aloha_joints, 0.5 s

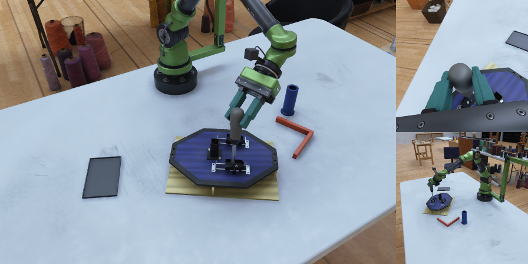R joints -20 30 -13 87 -76 75 -96, 519 -83 232, 28 -77 -57, -94 -33 0, 34. Camera 1015 -469 768, -64 36 -68, 49 87 -1
[-0.352, 0.527, -0.232, 1.521, -1.324, 1.313, -1.674, 0.36]

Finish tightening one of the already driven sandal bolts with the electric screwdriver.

[-0.355, 0.519, -0.232, 1.533, -1.324, 1.312, -1.669, 0.00]
